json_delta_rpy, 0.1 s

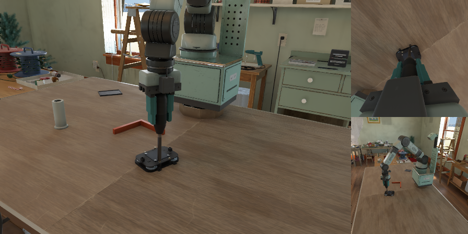R 486 111 155, -1 -1 -100, 87 -50 0, 35. Camera 1023 478 414, -80 -48 -37, -52 85 3

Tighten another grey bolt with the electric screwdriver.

{"arm": {"position": {"x": 0.0, "y": 0.0, "z": -0.9}, "grip": 0.27}}
